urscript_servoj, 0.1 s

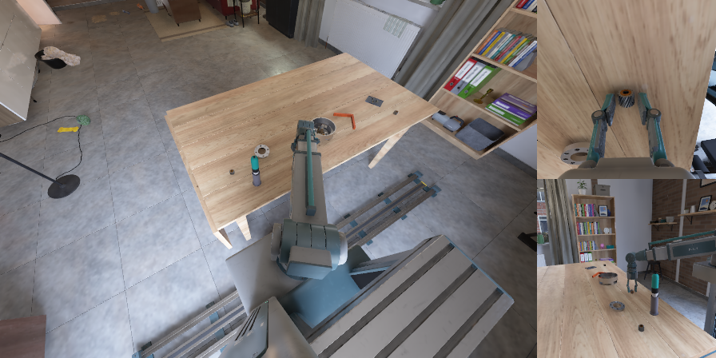R joints 37 79 66 25 2 -80 64, 482 -320 29, 1 3 -100, -98 20 0, 36. Torso joints 630. Base. Camera 14 136 844, 45 -26 -85, -50 -87 0
servoj([0.6512, 1.3806, 0.066, 0.025, 0.0326, -1.3949, 1.1195])
rq_move(159)
set_torso([0.630])
set_base([0.000, 0.000, 0.0000])

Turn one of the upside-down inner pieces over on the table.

servoj([0.5624, 1.3655, 0.056, 0.016, -0.1705, -1.3107, 1.2538])
